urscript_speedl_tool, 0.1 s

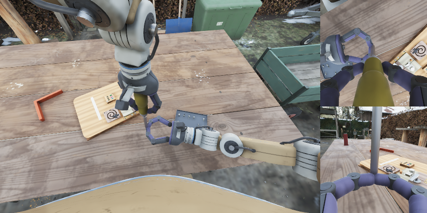R -55 474 211, -98 0 19, 19 0 98, 0, tips 0 -5 130, 0 5 131. L -51 338 211, -2 100 0, -96 -2 27, 22, tips 0 19 146, 0 -20 146. Base. Head 0 57. Camera 573, 0 84 54, 100 0 0

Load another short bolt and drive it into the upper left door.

speedl(in_tool([0.000, 0.000, 0.000, 0.00, 0.00, 0.00]), a=5) # right
rq_move(254) # right
set_thumb([0.000, 0.000, 0.000]) # right
set_index([0.000, 0.000, 0.000]) # right
speedl(in_tool([-0.004, -0.006, 0.000, 0.01, -0.01, -0.64]), a=5) # left
rq_move(241) # left
set_thumb([0.000, 0.000, 0.000]) # left
set_index([0.000, 0.000, 0.000]) # left
set_base([0.000, 0.000, 0.00])
set_head([0.00, 0.00])
